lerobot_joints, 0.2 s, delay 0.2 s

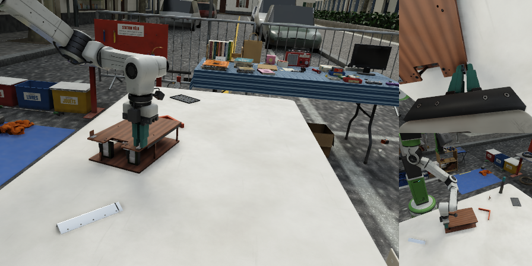R joints -61 52 89 90 -52 -91 77, 778 53 861, 1 0 -100, 97 -26 0, 12. Torso joints 530. Base. Camera 1040 -853 1266, -8 93 -36, 99 12 7
{"j1.pos": -61.4, "j2.pos": 52.2, "j3.pos": 89.2, "j4.pos": 90.3, "j5.pos": -52.0, "j6.pos": -90.6, "j7.pos": 76.8, "grip.pos": 13, "t1.pos": 530.4, "forward.pos": 0.0, "left.pos": 0.0, "turn_left.pos": 0.0}

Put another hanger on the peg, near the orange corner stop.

{"j1.pos": -61.5, "j2.pos": 53.4, "j3.pos": 88.0, "j4.pos": 92.5, "j5.pos": -53.3, "j6.pos": -92.8, "j7.pos": 75.8, "grip.pos": 55, "t1.pos": 530.4, "forward.pos": 0.0, "left.pos": 0.0, "turn_left.pos": 0.0}
